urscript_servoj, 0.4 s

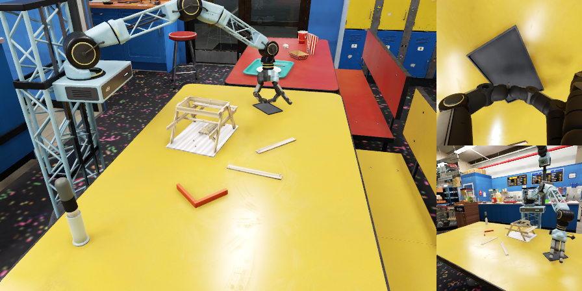R joints -35 69 -14 56 3 59 23, 848 377 38, 4 -19 -98, 100 10 2, 0, tips 0 -13 158, 30 116 164, 0 10 160, -30 115 165. Torso joints 508. Base. Camera 826 -1326 729, -12 86 -49, 99 14 -1
servoj([-0.6155, 1.2070, -0.2466, 0.9694, 0.0495, 1.0310, 0.3989])
rq_move(255)
set_thumb([0.000, -0.013, 0.158])
set_index([0.030, 0.116, 0.164])
set_middle([0.000, 0.010, 0.160])
set_ring([-0.030, 0.115, 0.165])
set_torso([0.508])
set_base([0.000, 0.000, 0.0000])

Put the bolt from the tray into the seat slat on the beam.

servoj([-0.6938, 1.1960, -0.3553, 1.0093, -0.0647, 1.2123, 0.4496])
set_thumb([0.000, -0.011, 0.157])
set_index([0.030, 0.117, 0.163])
set_middle([0.000, 0.008, 0.159])
set_ring([-0.030, 0.117, 0.163])
